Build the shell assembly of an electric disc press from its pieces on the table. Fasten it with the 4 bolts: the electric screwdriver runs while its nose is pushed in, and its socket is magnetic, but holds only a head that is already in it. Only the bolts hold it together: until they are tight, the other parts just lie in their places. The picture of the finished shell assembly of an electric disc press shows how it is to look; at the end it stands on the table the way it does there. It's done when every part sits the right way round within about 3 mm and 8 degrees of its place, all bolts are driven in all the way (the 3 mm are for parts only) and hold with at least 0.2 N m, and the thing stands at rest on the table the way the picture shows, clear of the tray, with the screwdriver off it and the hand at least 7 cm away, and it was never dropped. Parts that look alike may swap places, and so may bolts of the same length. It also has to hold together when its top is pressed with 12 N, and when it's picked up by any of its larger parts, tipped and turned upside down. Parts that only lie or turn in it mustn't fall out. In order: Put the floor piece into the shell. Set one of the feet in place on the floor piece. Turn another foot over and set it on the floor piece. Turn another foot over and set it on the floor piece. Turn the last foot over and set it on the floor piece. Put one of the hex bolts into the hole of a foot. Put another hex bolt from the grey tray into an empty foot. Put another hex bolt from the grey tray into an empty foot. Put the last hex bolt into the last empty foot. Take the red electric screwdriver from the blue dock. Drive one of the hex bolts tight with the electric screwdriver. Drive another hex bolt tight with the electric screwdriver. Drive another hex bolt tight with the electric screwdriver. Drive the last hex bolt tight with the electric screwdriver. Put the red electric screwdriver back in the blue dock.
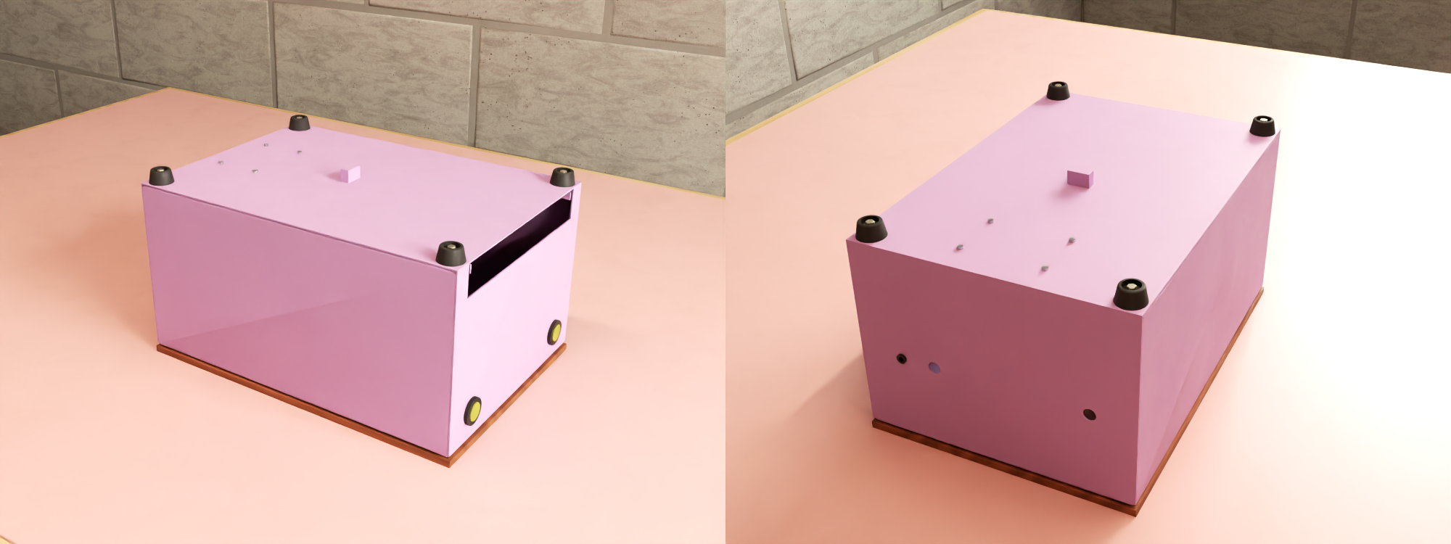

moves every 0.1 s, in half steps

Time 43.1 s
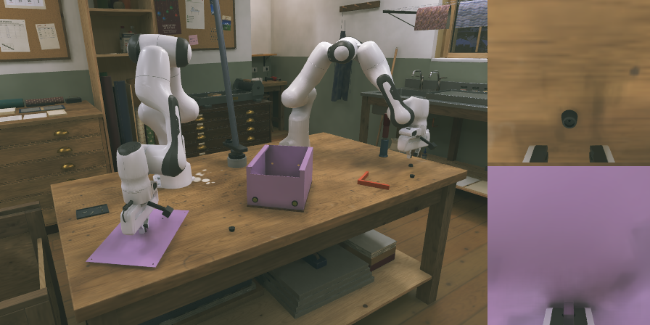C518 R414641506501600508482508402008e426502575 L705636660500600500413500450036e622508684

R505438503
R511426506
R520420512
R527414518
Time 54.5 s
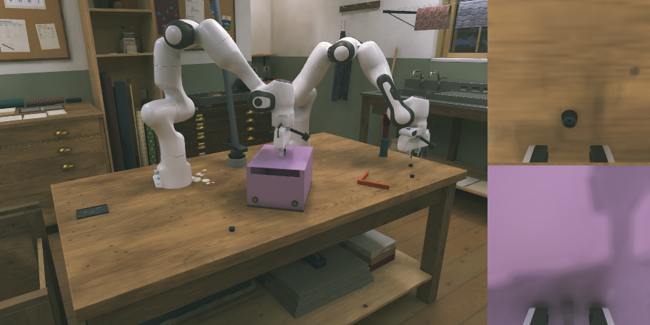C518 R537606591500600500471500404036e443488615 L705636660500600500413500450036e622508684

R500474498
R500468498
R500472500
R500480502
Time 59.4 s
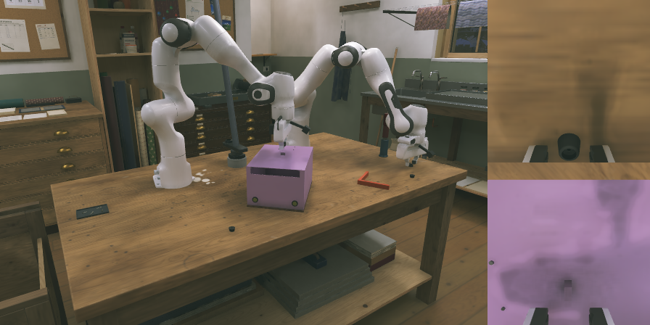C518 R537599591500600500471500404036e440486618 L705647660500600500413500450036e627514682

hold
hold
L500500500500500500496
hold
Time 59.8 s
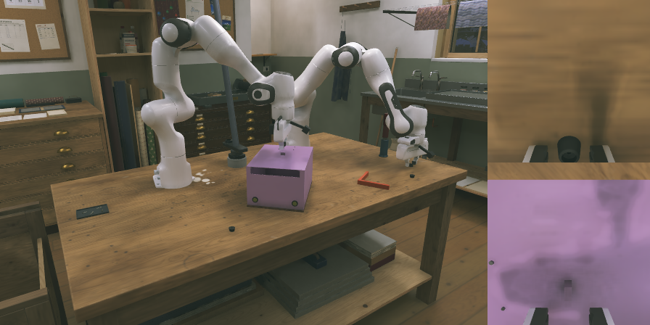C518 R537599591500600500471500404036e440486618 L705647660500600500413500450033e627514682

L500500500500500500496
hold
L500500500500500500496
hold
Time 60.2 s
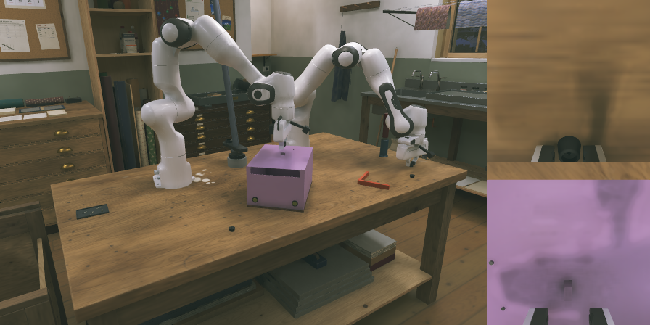C518 R537599591500600500471500404036e440486618 L705647660500600500413500450025e627514682

L500500500500500500496
hold
L500500500500500500496
hold
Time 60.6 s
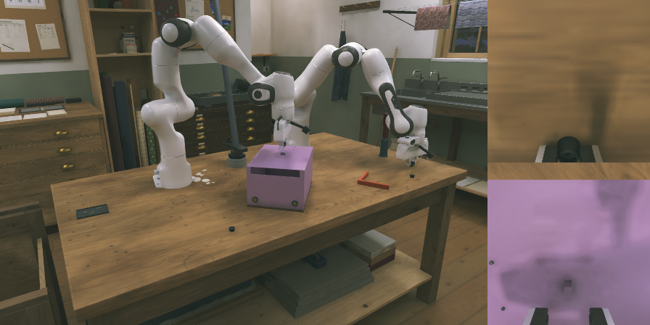C518 R537599591500600500471500404036e440486618 L705647660500600500413500450019e627514682

L500500500500500500496
hold
L500500500500500500496
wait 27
R500498500 L498496500
R498492498 L496488499
R496484491 L493478496
R487476481500502500500 L485462493
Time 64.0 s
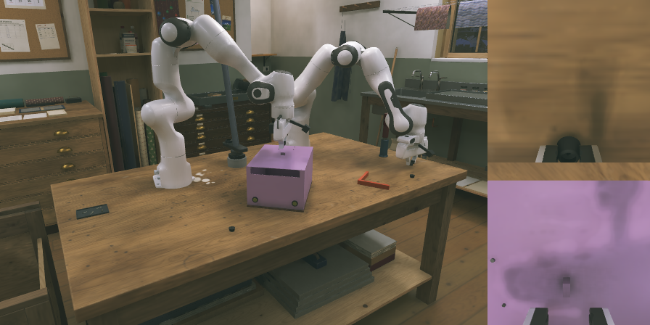C518 R537597590500600499471499404036e439486619 L704645660500600500413500450018e626512682

R480470469502504500500 L474446489
R470468455500504500500 L458432486
R461474441500506502500 L444428483
R454484432500506500500 L433428477
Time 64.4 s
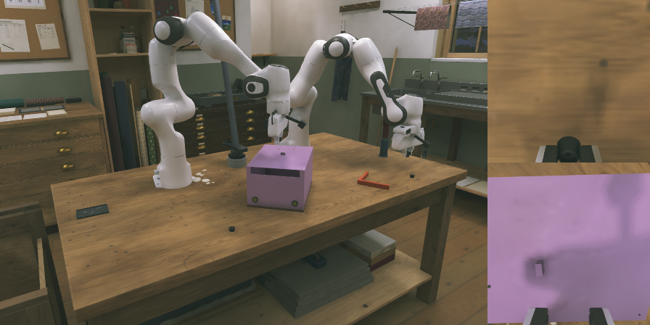C518 R531591581500600500468500405036e433485622 L696631657501600500414501450018e615502686

R450492423500508500500 L425434475
R449502419500508500500 L420442474
R447510418500506502500 L416448473
R447518420500506502500 L410452472
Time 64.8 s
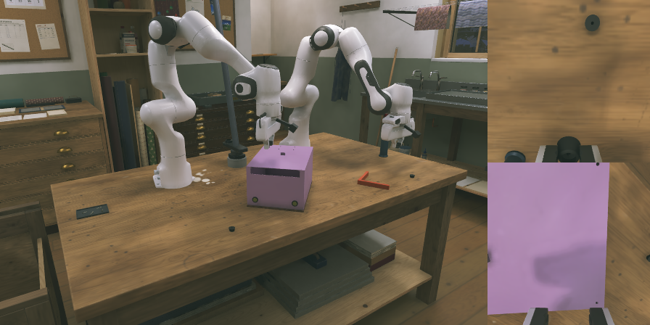C518 R520591564500600500464500407036e431484620 L679619652501600500414501450018e601491693

R448520420500506500500 L406454471
R450524421500506500500 L404458469
R448528420498508500500 L405460467
R448534422498508500500 L403462466
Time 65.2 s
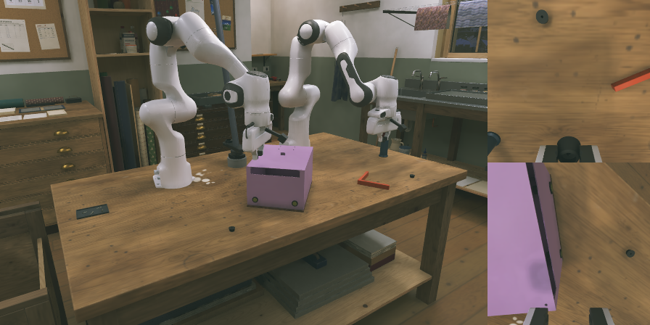C518 R509596547500600500460500409036e432485614 L659609645501600500414501449018e589485704

R450538425498506500500 L403464466
R451542427498506500500 L403466466
R455544430500506500500 L401468466
R458550433500506500500 L401470466
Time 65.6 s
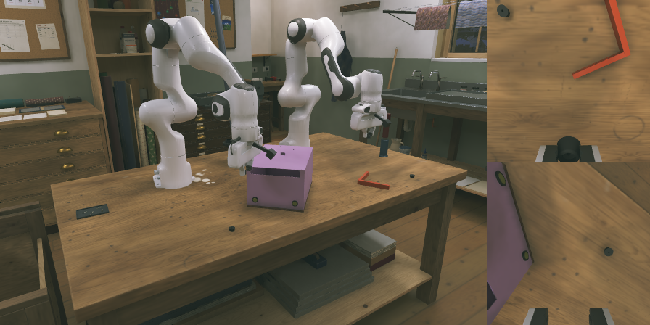C518 R498605531500600501456500410036e435487605 L638602638501600500414501449018e579483714

R459556437498506500500 L401472466
R460564443498506500500 L399474466
R463570450498506500500 L399476466
R471576460 L399478464
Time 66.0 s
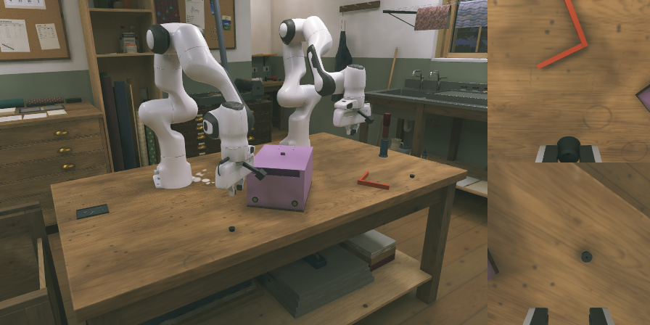C518 R491616520500600500452500412036e439493593 L619597632501600500414501449018e572483721

R480576466498502500500 L399482464
R486568477 L401486466
R493554486 L401488466
R497536493 L401494466500500502500
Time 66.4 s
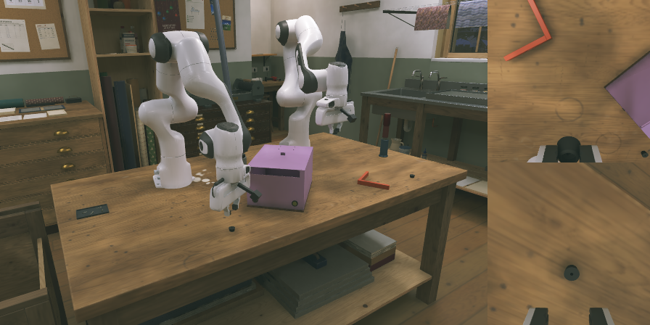C518 R486631513500600500451500413036e443500582 L599594625501600500414501449018e569483724

R498524498 L403502466
R500510498 L409516468
L418526472
L435532479
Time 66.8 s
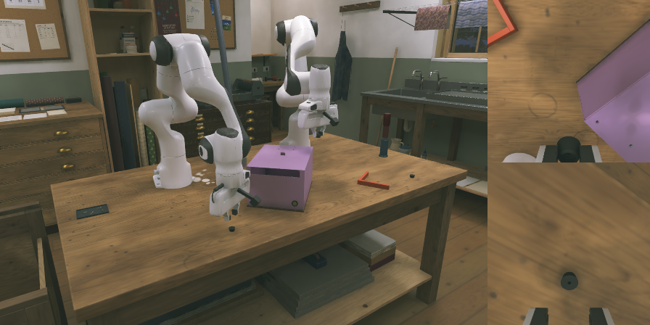C518 R486635512500600500451500413036e444502581 L577596618501600501414501449018e568483718

L453530482
L474526489
L487518495
hold
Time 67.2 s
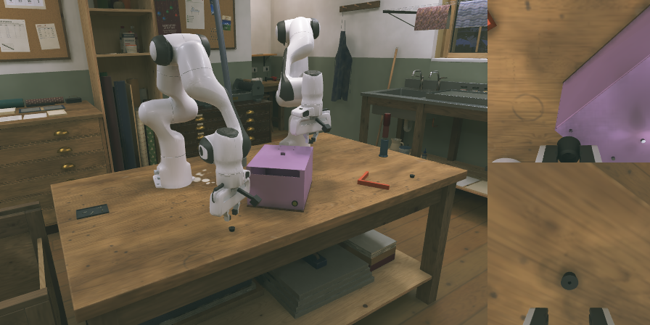C518 R486635513500600500451500413036e444502581 L570601615501600500414501449018e569483712

L498502500
hold
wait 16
L500502500
L500508500
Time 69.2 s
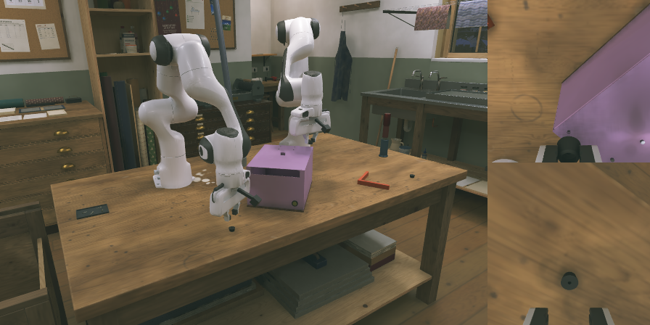C518 R486635513500600500451500413036e444502581 L570601615500600500414500449018e569483712

L500514500
L500514500
L500512498
L500510500
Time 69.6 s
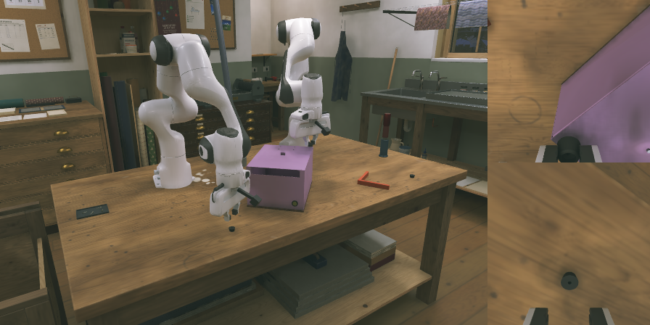C518 R486635513500600500451500413036e444502581 L570604615501600500414500450018e569483709

L500508500
hold
hold
L500500500
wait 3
L500500500500500500516
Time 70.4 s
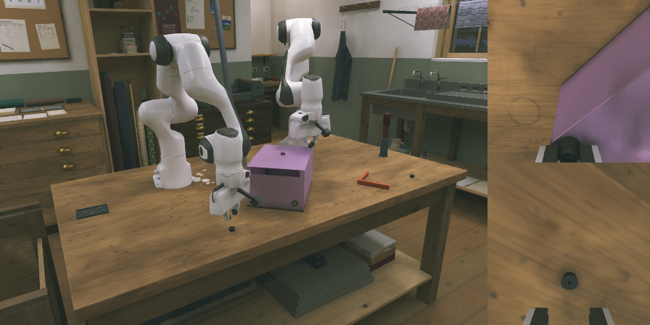C518 R486635513500600500451500413036e444502581 L570605615500600500414500450018e570483708

hold
hold
hold
hold
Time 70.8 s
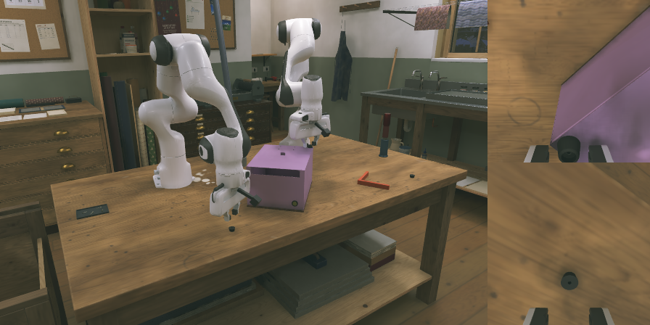C518 R486635513500600500451500413036e444502581 L570606615500600500414500450034e570483708

L500496500
L500490500
L500476500
L500466500
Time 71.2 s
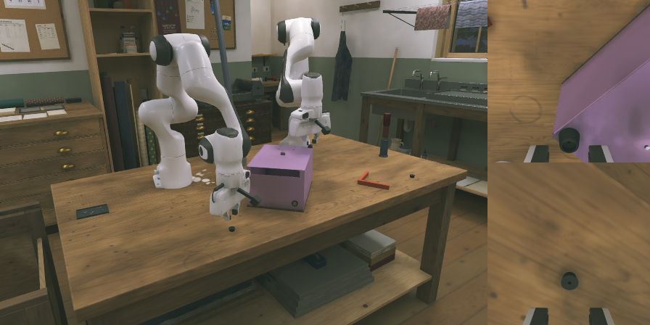C518 R486635513500600500451500413036e444502581 L570602615500600500414500449034e569483711

L500466500
L500476502
L498486500
hold
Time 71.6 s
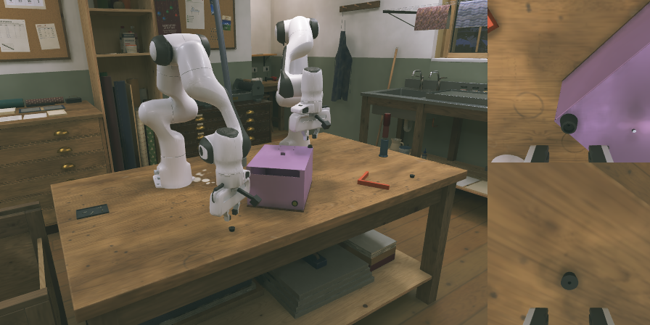C518 R486635512500600500451500413036e443502581 L570598615501600500414500450034e568483715

hold
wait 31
R500504500
R500512500
R498522500
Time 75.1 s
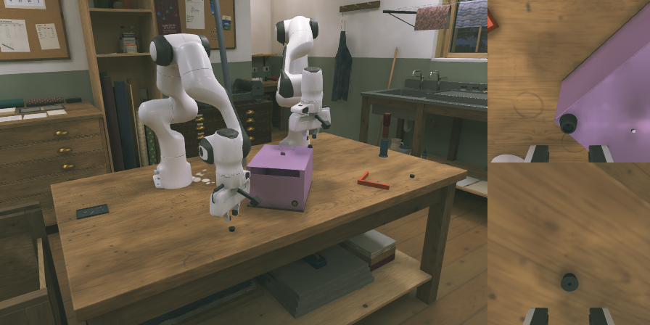C518 R486636513500600500451500413036e444502580 L570598615501600500414500449034e568483715

R498530500
R498534500
R500530500
R500522500
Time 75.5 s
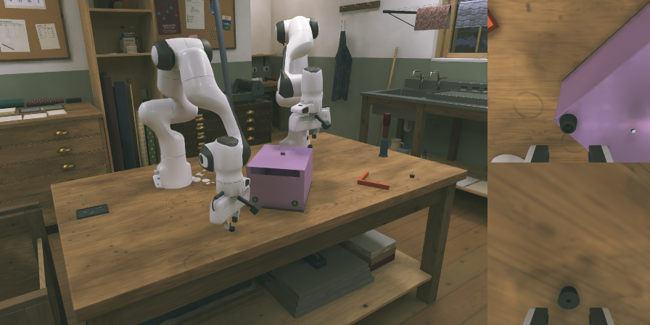C518 R486643512500600500451500413036e446506576 L570598615501600500414500449034e568483715

R500514500
R498510500
R500508500
R500506500
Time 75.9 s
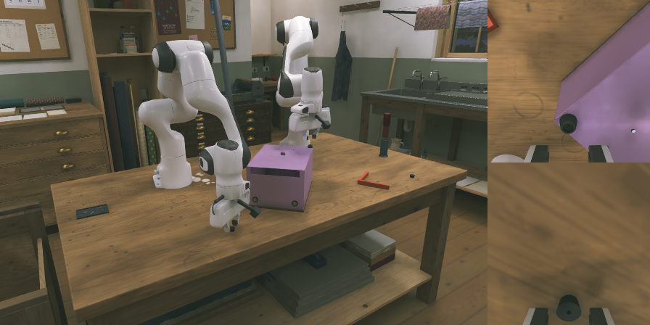C518 R486645512500600500451500413036e447507575 L570598615501600500414500449034e568483715

hold
hold
R500500500500500500496
hold
hold
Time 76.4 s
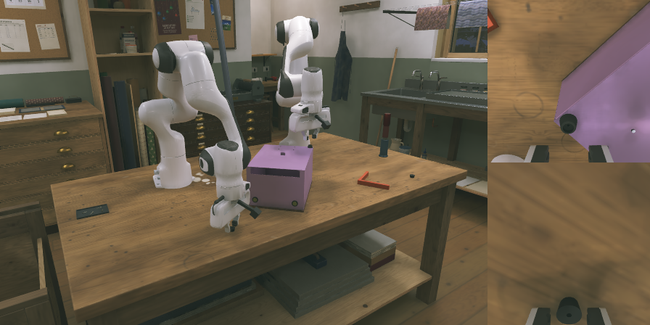C518 R486646512500600500451500413032e447508575 L570598615501600500414500449034e568483715

R500500500500500500496
hold
R500500500500500500496
hold
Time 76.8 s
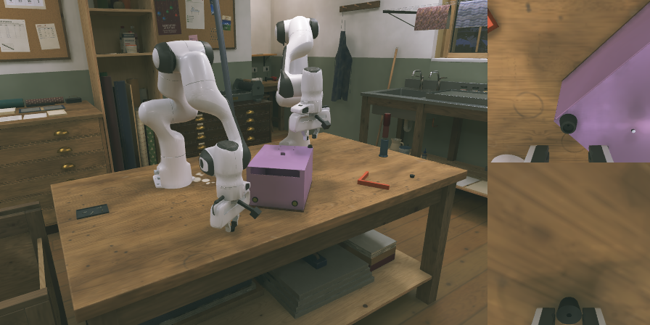C518 R486646512500600500451500413024e447508575 L570598615501600500414500449034e568483715

R500500500500500500496
hold
R500500500500500500496
hold
R500500500500500500496
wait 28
R500496500 L500496500
R500486500 L500488498
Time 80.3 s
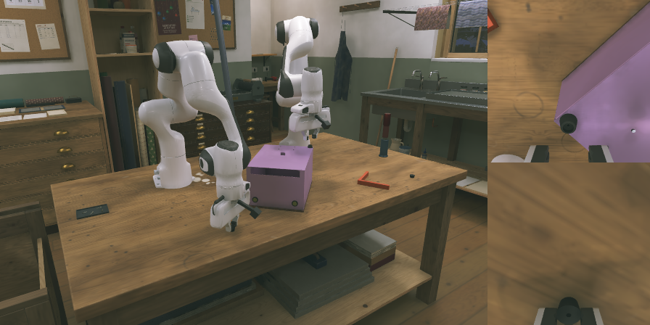C518 R486646512500600500451500413020e447507575 L570597615501600500414500449034e568483715

R500470500 L500476490
R502450502 L500466480500500502500
R503432505 L498454467497498505505
R505414505 L496444456494496511500
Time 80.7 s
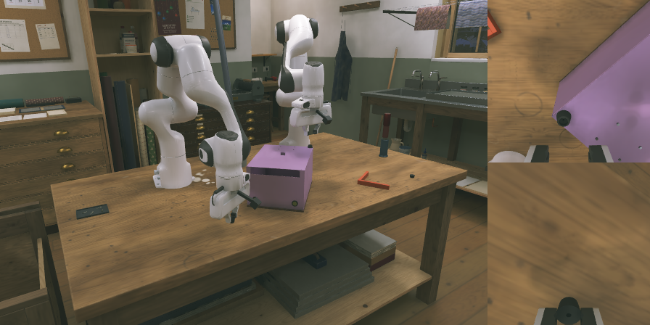C518 R486636513500600499451499413020e444502581 L569590611499600499414498449034e568483716

R504404509502500498500 L495440444491494516500
R508398512505498495500 L495444432489490524497
R513398517508496491500 L495448424486488530500
R516398524509494487500 L494450419483488535500
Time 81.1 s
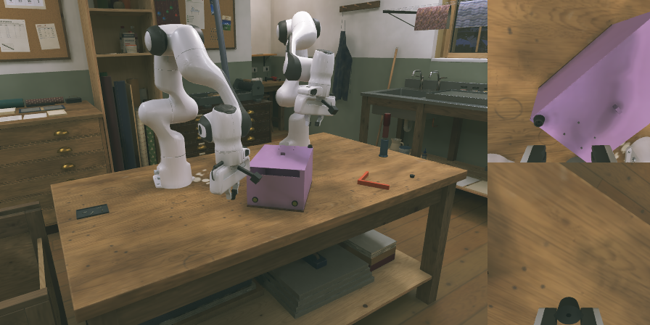C518 R488615515504600502452503412020e436492593 L568578597483598490419480444037e570483712

R519400528512494482500 L492454419480486541500
R524402533515492474500 L491458421481484545500
R529408538516490471500 L492460427480484549500
R534412545516488469500 L492462437480486551500
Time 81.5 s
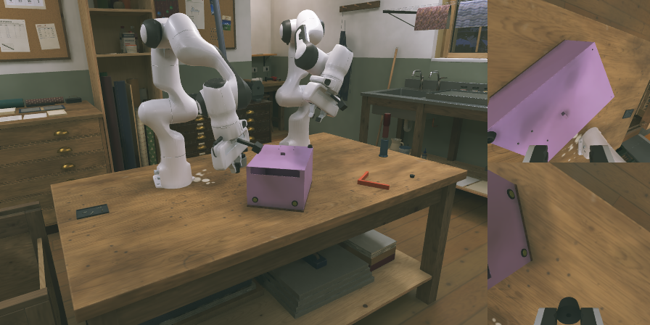C518 R492594522521597511460519411020e430486606 L566569580455585474437449442036e573484704

R537416550517488467500 L494468456482486551500
R540420555518488463500 L493472476483486554500
R545428560516488460500 L493474496485488556500
R548436567516488460500 L495476515485490556500
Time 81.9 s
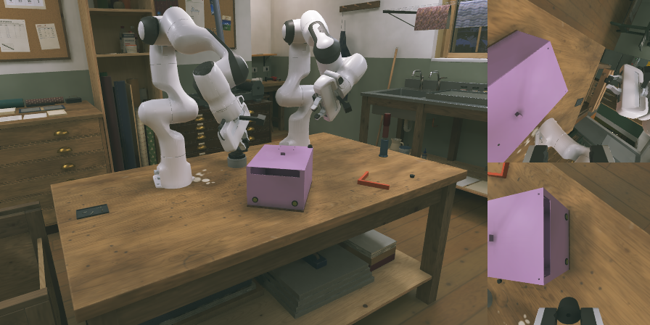C518 R499579532540589523473535411020e425484617 L564563574432562461463425444036e576485701

R551442571516488458500 L493478535485492554500
R553448574515488456500 L490480549487492555500
R556454576515488454500 L485484556490494553500
R560458579516490452500 L482488560491498547500
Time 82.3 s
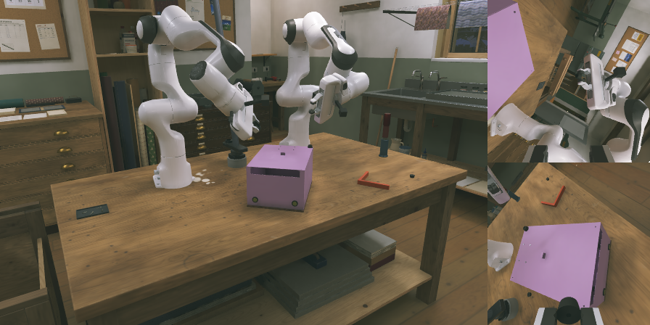C518 R510567547562570536493550413020e422483624 L562558582417527451500412452036e576484707

R561466581516492450500 L477490555492500539500
R561470581514492450500 L477494544494500529500
R564476580512492449500 L477496532497500518500
R564478578512494447500 L480500518498502510500
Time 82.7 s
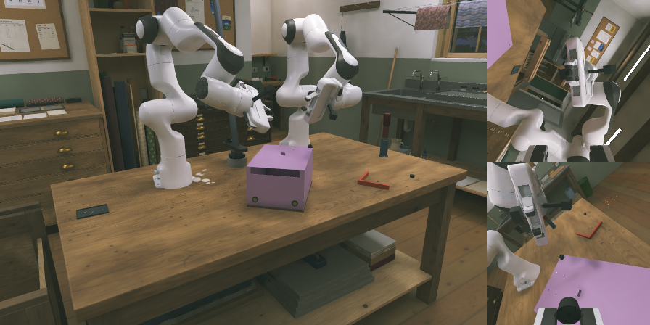C518 R525559567580537547521555420020e421483626 L557556592414502449524413457036e576483711

R564482576514496452500 L486500509
R566484570512498458500
R563488563509500465500
R555494552505500474500
